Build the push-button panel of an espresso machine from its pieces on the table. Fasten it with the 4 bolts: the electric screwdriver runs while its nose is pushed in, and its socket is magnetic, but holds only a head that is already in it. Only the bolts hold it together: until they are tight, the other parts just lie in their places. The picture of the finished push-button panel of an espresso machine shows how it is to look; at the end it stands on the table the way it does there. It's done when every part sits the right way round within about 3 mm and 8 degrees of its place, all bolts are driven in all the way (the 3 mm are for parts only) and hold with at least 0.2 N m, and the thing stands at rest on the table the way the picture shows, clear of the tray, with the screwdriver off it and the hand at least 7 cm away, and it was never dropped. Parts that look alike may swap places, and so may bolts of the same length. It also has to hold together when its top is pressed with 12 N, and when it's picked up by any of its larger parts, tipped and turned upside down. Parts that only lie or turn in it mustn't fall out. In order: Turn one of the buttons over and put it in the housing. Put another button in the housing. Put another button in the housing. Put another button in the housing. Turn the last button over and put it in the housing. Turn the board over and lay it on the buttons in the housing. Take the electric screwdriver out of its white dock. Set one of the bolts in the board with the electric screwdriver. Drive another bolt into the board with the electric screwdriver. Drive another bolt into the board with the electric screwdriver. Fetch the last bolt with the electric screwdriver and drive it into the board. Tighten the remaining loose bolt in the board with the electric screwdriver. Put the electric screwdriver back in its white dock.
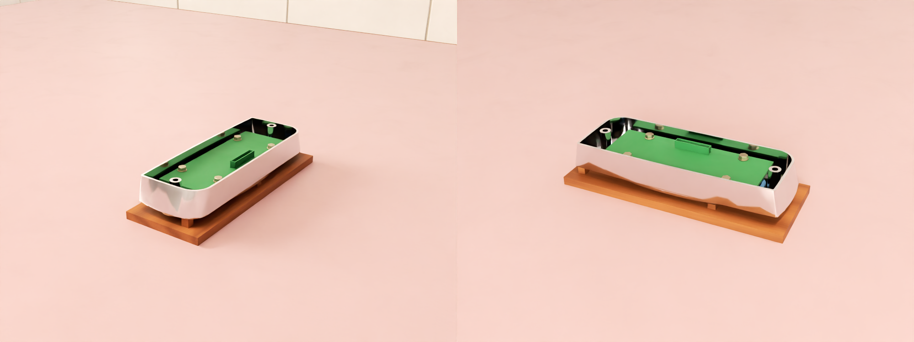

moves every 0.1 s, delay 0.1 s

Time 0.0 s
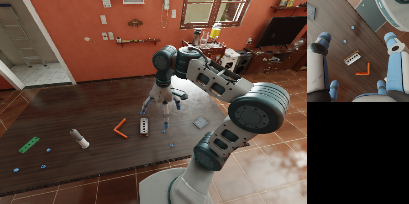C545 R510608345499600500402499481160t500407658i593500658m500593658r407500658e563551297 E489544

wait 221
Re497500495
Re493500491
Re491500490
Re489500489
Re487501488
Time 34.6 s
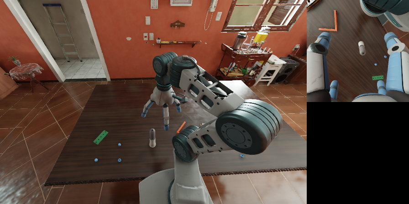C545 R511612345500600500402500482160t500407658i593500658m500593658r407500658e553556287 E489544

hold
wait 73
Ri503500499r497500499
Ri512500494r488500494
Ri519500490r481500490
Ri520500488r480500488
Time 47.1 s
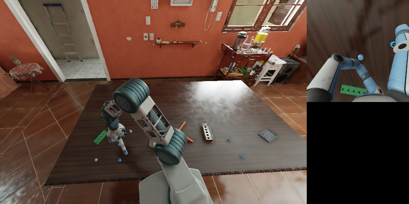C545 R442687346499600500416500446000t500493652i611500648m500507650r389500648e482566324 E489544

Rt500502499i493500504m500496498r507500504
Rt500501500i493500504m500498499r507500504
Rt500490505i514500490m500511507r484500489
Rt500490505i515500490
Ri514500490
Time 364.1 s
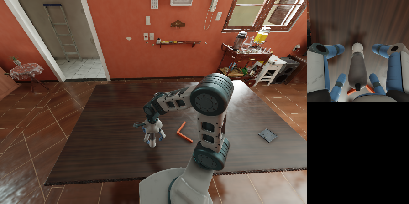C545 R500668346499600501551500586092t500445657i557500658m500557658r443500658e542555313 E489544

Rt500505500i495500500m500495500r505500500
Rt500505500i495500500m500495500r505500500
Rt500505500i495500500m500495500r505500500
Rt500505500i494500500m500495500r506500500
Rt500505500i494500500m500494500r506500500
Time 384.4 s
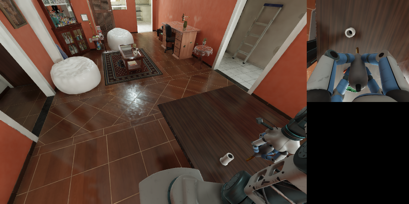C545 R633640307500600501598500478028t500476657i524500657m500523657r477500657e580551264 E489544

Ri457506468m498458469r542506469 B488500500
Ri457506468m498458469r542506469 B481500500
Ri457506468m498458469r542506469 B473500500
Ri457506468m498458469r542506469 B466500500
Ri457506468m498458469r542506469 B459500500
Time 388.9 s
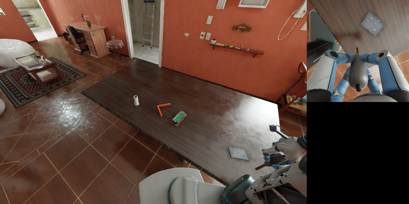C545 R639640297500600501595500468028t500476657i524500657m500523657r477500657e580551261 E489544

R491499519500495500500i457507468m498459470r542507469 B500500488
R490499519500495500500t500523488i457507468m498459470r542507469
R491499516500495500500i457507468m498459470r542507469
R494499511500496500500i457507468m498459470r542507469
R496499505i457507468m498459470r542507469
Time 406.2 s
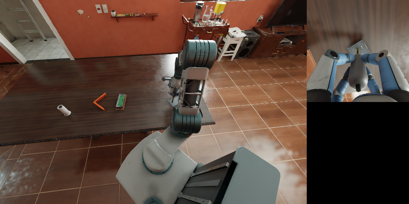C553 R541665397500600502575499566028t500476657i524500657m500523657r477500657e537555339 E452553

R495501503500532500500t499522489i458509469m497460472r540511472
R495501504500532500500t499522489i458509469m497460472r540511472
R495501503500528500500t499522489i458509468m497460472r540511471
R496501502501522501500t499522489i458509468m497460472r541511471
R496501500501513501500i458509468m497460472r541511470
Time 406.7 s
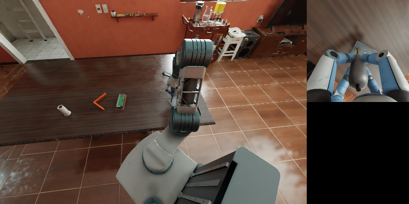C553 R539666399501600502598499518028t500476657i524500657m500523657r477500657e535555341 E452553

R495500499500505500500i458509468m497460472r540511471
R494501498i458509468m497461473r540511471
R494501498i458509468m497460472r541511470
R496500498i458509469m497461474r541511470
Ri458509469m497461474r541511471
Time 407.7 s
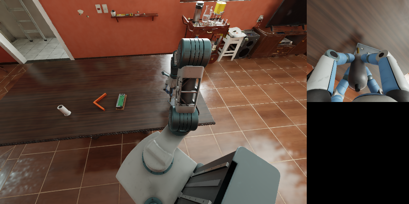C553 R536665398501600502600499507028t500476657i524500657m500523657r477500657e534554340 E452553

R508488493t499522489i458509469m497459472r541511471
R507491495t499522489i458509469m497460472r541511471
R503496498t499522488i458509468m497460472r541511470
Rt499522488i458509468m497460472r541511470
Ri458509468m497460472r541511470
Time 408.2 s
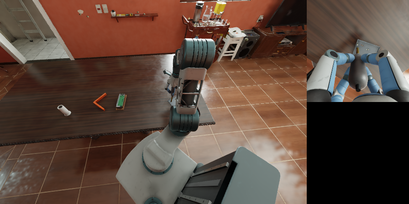C553 R539662396501600502600499507028t500476657i524500657m500523657r477500657e535553337 E452553

Rt499522489i458509469m497460472r541511471
Rt499522489i458509469m497460472r541511471
Rt499522489i458509469m497460472r541511471
Rt499522489i458509469m497460472r541511470
Rt499522489i458509469m497460472r541511470
Rt499522488i458509469m497460472r541511470
Rt499522488i458509469m497460472r541511470
Rt499522489i458509469m497460472r541511471
Rt499522489i458509469m497460472r541511471
Rt499522488i458509469m496460472r541511470
Rt499522488i458509469m496460472r541511470
Rt499522488i458509469m496460472r541511470
Rt499522489i458509469m496460472r541511471
Rt499522489i458509469m496460472r541511471
Rt499522488i458509469m496460472r541511470
Rt499522488i458509469m496460472r541511470
Rt499522488i458509469m496460472r541511470
Rt499522489i458509469m496460472r541511471
Rt499522489i458509469m496460472r541511471
Rt499522488i458509469m496460472r541511470
Rt499522488i458509469m496460472r541511470
Rt499522488i458509469m496460472r541511470
Rt499522488i458509469m496460472r541511470
Rt499522488i458509469m496460472r541511470
Rt499522489i458509469m496460472r541511471
Rt499522489i458509469m496460472r541511471
Rt499522488i458509469m496460472r541511470
Rt499522488i458509469m496460472r541511470
Rt499522488i458510469m496460472r541511470
Rt499522488i458510469m496460472r541511470
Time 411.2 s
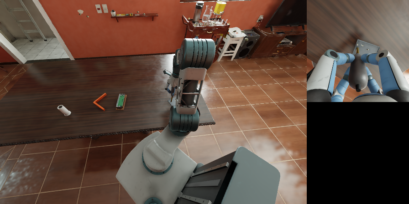C553 R539662396501600502600499507028t500476656i524500657m500523657r477500657e535553337 E452553

Rt499522488i458510469m496460472r541511470
Rt499522489i458510469m496460472r541511471
Rt499522489i458510469m496460472r541511471
Rt499522488i459510469m496460472r541511470
Rt499522488i459510469m496460472r541511470
Rt499522488i459510469m496460472r541511470
Rt499522488i459510469m496460472r541511470
Rt499522488i459510469m496460472r541511470
R504499496503500503500t499522488i459510469m496460472r541511470
R510499491507500508500t499522488i459510469m496460472r541511470
R518500485511500513500t499522488i459510469m496460472r541511470
R524502481515500517500t499522488i459510469m496460472r541511470
R526506478517500520500t499522488i459510469m496460472r541511470
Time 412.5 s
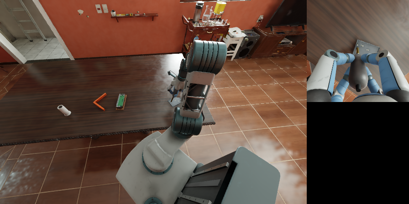C553 R543662392488598514599511508028t500476656i524500657m500523657r477500657e540552330 E452553

R526510476519500522500t499522489i459510470m496460472r541511471
R525515478519500523500t499522489i459510470m496460472r541511471
R525518480519501522500t499522489i459510470m496460472r541511471
R524522481519501522500t499522488i459510469m496460471r541511470
R522526481520500522500t499522488i459510469m496460472r541511470
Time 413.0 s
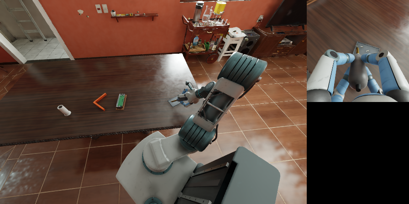C553 R555669382454577543589544516028t500476656i524500657m500523657r477500657e567558321 E452553

R519529483520500522500t499522488i459510469m496460472r541511470
R515530486519501521500t499522489i459510469m496460472r541511471
R510528490516501518500i459510469m496460472r541511471
R504524494512501513500i459510469m496460472r541511471
R500515497507501508500t499522489i459510470m496460473r541511471
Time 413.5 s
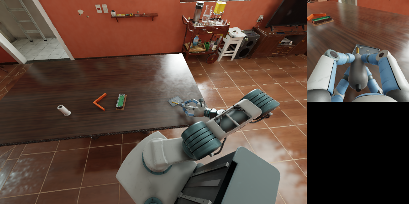C553 R563683376433540562569564533028t500476656i524500657m500523657r477500657e603593316 E452553

R499506499t499522488i459510469m496460472r541511471
R500501499501500501500t499522488i459510469m496460472r541511471
Rt499522488i459510469m496460472r540511471
Ri459510469m496460472r540511471
Rt499522489i459510470m496460473r541511471
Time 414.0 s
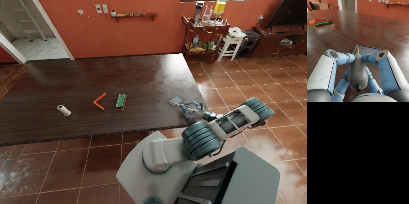C553 R563686375431534564566566536028t500476656i524500657m500523657r477500657e607604314 E452553

Rt499522489i459510470m496460473r541511471
R500499500t499522489i459510470m496460473r541511471
Rt499522488i459510469m496460472r541511471
Rt499522489i459510470m496460472r541511471
Rt499522489i459510470m496460472r540511471
Ri459510469m496460472r540511471
Rt499522489i459510470m496460473r541511471
Rt499522489i459510470m496460473r541511471
Rt499522489i459510470m496460472r541511471
Rt499522489i459510470m496460472r541511471
Rt499522489i459510470m496460472r541511471
Rt499522489i459510470m496460472r541511471
Rt499522489i459510470m496460472r541511471
Rt499522489i459510470m496460472r541511471
Rt499522489i459510470m496460472r541511471
Rt499522489i459510470m496460472r541511471
Rt499522489i459510470m496460472r541511471
Rt499522489i459510470m496460472r541511471
Rt499522489i459510470m496460472r541511471
Rt499522489i459510470m496460472r541511471
Rt499522489i459510470m496460472r541511471
Rt499522489i459510470m496460472r541511471
Rt499522489i459510470m496460472r541511471
Rt499522489i459510470m496460472r541511471
Rt499522489i459510470m496460472r541511471
Rt499522489i459510470m496460472r541511471
R499500500t499522489i459510470m496460472r541511471
R499503501t499522488i459510470m496460472r541511471
R498505502t499522489i459510470m496460473r541511471
R498504503t499522489i459510470m496460472r541511471
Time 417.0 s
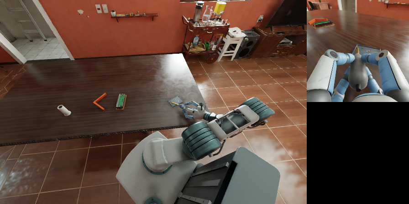C553 R563686376431534564566566536028t500476656i524500657m500523657r477500657e607604314 E452553

R496501503t499522489i459510470m496460472r541511471
R495500503t499522489i459510470m496460472r541511471
R495500504t499522488i459510470m496460472r541511471
R495501504t499522489i459510470m496460472r541511471
R494500503t499522489i459510470m496460472r541511471
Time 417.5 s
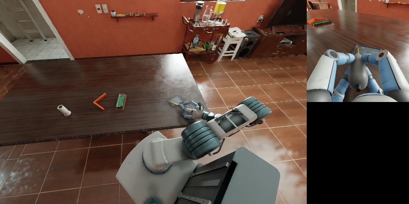C553 R560688378431534564566566536028t500476656i524500657m500523657r477500657e606606317 E452553

R493500503t499522489i459510470m496460472r541511471
R494500503500500499500t499522488i459510470m496460472r541511470
R495501503t499522488i459510470m496460472r541511470
R497501502t499522489i459510470m496460472r542511470
R497501502i459510470m496460472r542511469
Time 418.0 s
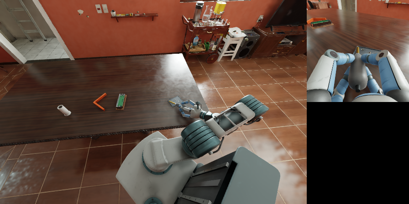C553 R558688379432534565566566536028t500476656i523500657m500523657r477500657e605606319 E452553

R497501503t499522488i459510470m496460472r542511469
R497501503t499522489i460510471m496460473r542511470
R496502503t499522489i460510471m496460473r541511470
Rt499522489i460510471m496460473r541511470
Rt499522489i460510471m496460473r542511470
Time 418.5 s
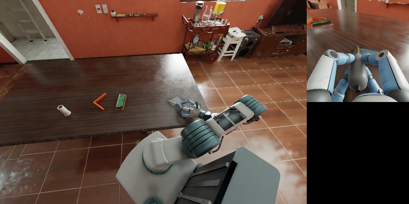C553 R557689380432534565566566536028t500476656i523500657m500523657r477500657e605606320 E452553

R499499500t499522489i460510471m496460472r542510469
R501497497t499522489i460510471m496460472r542511469
R504494495t499522489i460510471m496460473r542511470
R506489494498500498500t499522489i460510471m496460472r542510469
R504482496494500494500t499522489i460510471m495460473r541511470e489465496
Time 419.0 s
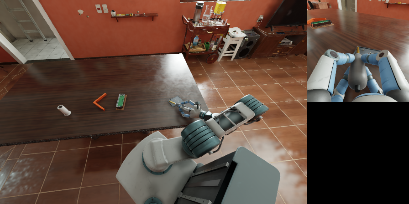C553 R558688379432534564566566536028t500476656i523500657m500523657r477500657e605605319 E452553

R499475499490500489500t499522489i460510471m496460473r541511471
R495467501486499484500t499522489i460510471m495460473r541511470
R493463504483499481500t499522489i460510471m495460472r541511470
R490460506481499480500t499522489i460510471m495460472r541511470
R487461507481500479500t499522489i460510471m495460472r541511470
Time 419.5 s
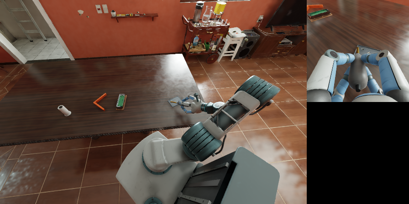C553 R557673378444564553582553522028t500476656i523500657m500523657r477500657e581566319 E452553

R484466510481500478500t499522489i460510471m495460472r541511470
R482470512481500478500t499522489i460510471m495460472r541511470e428470490
R481474513481500479500t499522489i460510471m495460472r541511470
R481477514481500479500t499522489i460510471m495460472r541511470
R482482515481500479500t499522489i460510471m495460472r542511470
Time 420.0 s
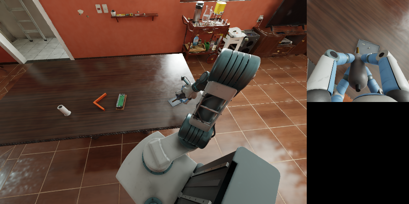C553 R550659382471592528596527510028t500476656i524500657m500523657r477500657e552551315 E452553

R483486514483500481500t499522489i460510472m495459472r542511470
R485491511487500485500t499522489i460510472m495459472r541511470
R490494507492500490500t499522488i460510471m495459471r541511469
R495498504496500495500t499522488i460510471m495460472r542510469
R499499501t499522488i460510471m495460472r542510469
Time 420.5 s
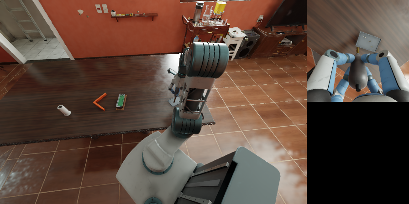C553 R543653387500600503600500506028t500476656i524500657m500523657r477500657e537550324 E452553

Rt499522489i460510472m495460472r541511470
Rt499522489i460510472m495459472r541511470
Rt499522489i460510472m495459472r542511470
Rt499522489i460510471m495460472r542510469
Rt499522489i460510471m495460472r542510469
Rt499522489i460510472m495459472r542511470
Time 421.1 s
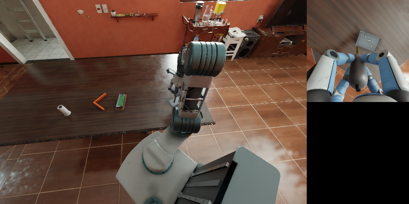C553 R543653387501600502600499506028t500476656i524500657m500523657r477500657e536550325 E452553

Rt499522489i460510472m495459472r541511470
Rt499522489i460510472m495459472r542511470
Rt499522489i460510472m495460472r542510469
Rt499522489i460510472m495460472r542510469
Rt499522489i460510472m495459472r542510470
Rt499522489i460510472m495459472r541511470
Rt499522489i460510472m495459472r542510470
Rt499522489i460510472m495460472r542510469
Rt499522489i460510472m495460472r542510469
Rt499522489i460510472m495459472r542510470
Rt499522489i460510472m495459472r542510470
Rt499522489i460510472m495459472r542510470
Rt499522489i460510472m495460472r542510469
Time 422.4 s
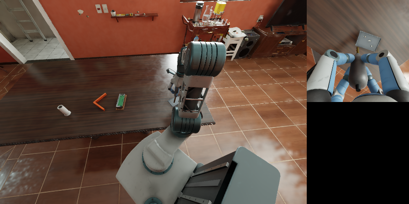C553 R543653387501600502600499506028t500476656i524500657m500523657r477500657e537550325 E452553

Rt499522489i460510472m495460472r542510469
Rt499522489i460510472m495459472r542510470
Rt499522489i460510472m495459472r542510470
Rt499522489i460510472m495459472r542510470
Rt499522489i460510472m495460472r542510469
Rt499522489i460510472m495460472r542510469
Rt499522489i460510472m495459472r542510469
Rt499522489i460510472m495459471r542510469
Rt499522489i460510472m495459472r542510470
Rt499522489i460510472m495460472r542510469
Rt499522489i460510472m495460472r542510469
Rt499522488i460510472m495459471r542510469
Rt499522488i460510472m495459471r542510469
Rt499522488i460510472m495460471r542510469
Rt499521489i460510472m495460472r542510469
Rt499521489i461510472m495460472r542510469
Rt499521489i461510472m495459471r542510469
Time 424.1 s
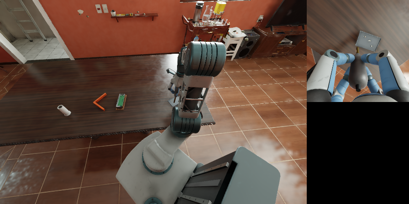C553 R543653387501600502600499506028t500476656i524500657m500523657r477500657e537550325 E452553

Rt499522489i461510472m495459471r542510469
Rt499522488i461510472m495459471r542510469
Rt499522489i461510472m495460472r542510469
Rt499521489i461510472m495460472r542510469
Rt499521489i461510472m495460472r542510469
Rt499521489i461510472m495459471r542510469
Rt499521489i461510472m495459471r542510469
Rt499522489i461510473m495459472r542510469
Rt499522489i461510473m495460472r542510469
Rt499521489i461510473m495460472r542510469
Rt499521489i461510473m495459472r542510469
Rt499521489i461510472m495459471r542510469
Rt499521489i461510472m495459471r542510469
Rt499521489i461510473m495460472r542510469
Rt499521489i461510473m495460472r542510469
Rt499521489i461510473m495459472r542510469
Rt499521489i461510473m495459471r542510469
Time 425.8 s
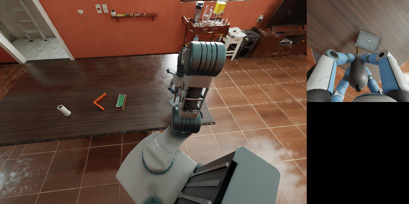C553 R543653387501600502600499506028t500476656i524500657m500523657r477500657e537550325 E452553

Rt499521489i461510473m495459471r542510469
Rt499521489i461510473m495460472r542510469
Rt499521489i461510473m495460472r542510469
Rt499521489i461510473m495459472r542510469
Rt499521489i461510473m495459471r542510469
Rt499521489i461510473m495459471r542510469
Rt499521489i461510473m495460472r542510469
Rt499521489i461510473m495460472r542510469
Rt499521489i461510473m495459471r542510469
Rt499521489i461511473m495459471r542510469
Rt499521489i461511473m495459471r542510469
Rt499521489i461511473m495460472r542510469
Rt499521489i461511473m495460472r542510469
Rt499521489i461511473m495459471r542510469
Rt499521489i461511473m495459471r542510469
Rt499521489i461511473m495459471r542510469
Rt499521489i461511473m495460472r542510469
Rt499521489i461511473m495460472r542510469
Rt499521489i461511473m495459471r542510469
R497499501t499521489i461511473m495459471r542510469
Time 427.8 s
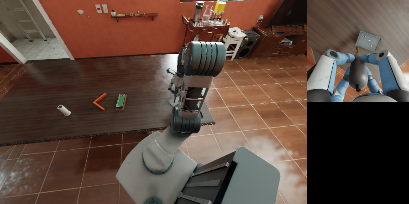C553 R543653387501600502600499506028t500476656i524500657m500523657r477500657e537550325 E452553

R487497503500498500500t499521489i461511473m495459471r542510469
R475496506499496501500t499521489i461511473m495460472r542510469
R462496510499493501500t499521489i461511473m495460472r542510469
R453497512499492501500t499521489i461511473m495459471r542510469
R447497511500491500500t499521489i461511473m495459471r542510469
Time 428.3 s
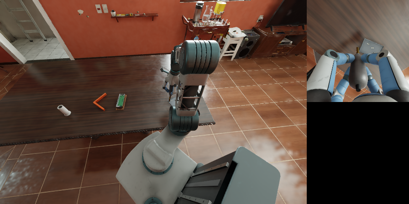C553 R531652391500600501599500514028t500476656i524500657m500523657r477500657e533550327 E452553

R445498509500491500500t499521489i461511473m495459471r542510469
R446498509500491500500t499521489i461511473m495460472r542510469e481503513
R448498510500491500500t499521489i461511473m495460472r542510469
R448497510500491501500t499521489i461511473m495459471r542510469
R445497510500491501500t499521489i461511473m495459471r542510469
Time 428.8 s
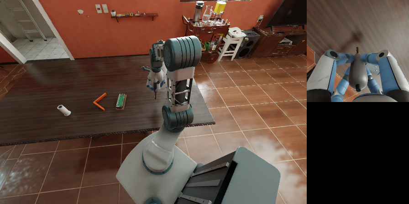C553 R500651396500600501595500531028t500476656i524500657m500523657r477500657e519551336 E452553

R446498511500491500500t499521489i461511473m495459471r542510469
R448499510501491500500t499521489i461511473m495459471r542510468
R447500509501491500500t499521489i461511473m495459471r542510468
R446500509500491501500t499521489i461511473m495459471r542510469
R446501509500491501500t499521489i461511473m495459471r542510469
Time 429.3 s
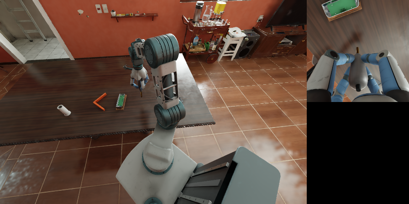C553 R474651401500600501589500545028t500476656i524500657m500523657r477500657e507553343 E452553

R448501508501491500500t499521489i461511473m495459471r542510469
R447500507503491499500t499521489i461511473m495459471r542510469
R446501505505492498500t499521489i461511473m495459471r542510469e465511506
R447504494511493494500t499521489i461511473m495459471r542510469
R451507483517494491500t499521489i461511473m495459471r542510469
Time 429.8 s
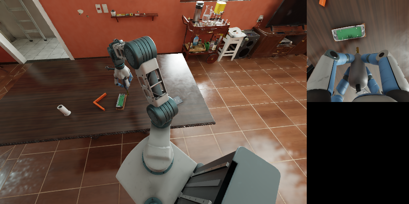C553 R443652404504600508581492559028t500476656i524500657m500523657r477500657e484559348 E452553

R462510481517495491500t499521489i461511473m495459471r542510468
R476512488513496494500t499521489i461511473m495459471r542510468
R491508496507498497500t499521489i461511473m495459471r542510469
Rt499521489i461511473m495459471r542510469
Rt499521489i461511473m495459471r542510469
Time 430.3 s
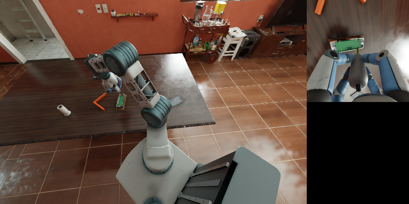C553 R432657399512596527576474560028t500476656i524500657m500523657r477500657e472560343 E452553

Rt499521489i461511473m495459471r542510469
Rt499521489i461511473m495459471r542510469
Rt499521489i461511474m495459471r542510469
Rt499521489i461511474m495459471r542510469
Rt499521489i461511474m495459471r542510469
Rt499521489i461511474m495459471r542510469
Rt499521489i461511474m495459471r542510469
Rt499521489i461511474m495459471r542510469
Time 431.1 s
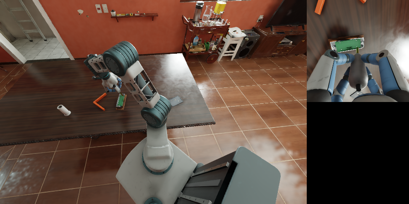C553 R432657399512596527576474560028t500476656i524500657m500523657r477500657e472560342 E452553

Rt499521489i461511474m495459471r542510469
Rt499521489i461511474m495459471r542510469
Rt499521489i461511474m495459471r542510469
Rt499521489i461511474m495459471r542510469
Rt499521489i461511474m495459471r542510469
Rt499521489i461511474m495459471r542510469
Rt499521489i461511474m495459471r542510469
Rt499521489i461511474m495459471r542510469
Rt499521489i461511474m495459471r542510469
Rt499521489i461511474m495459471r542510469
Rt499521489i461511474m495459471r542510469
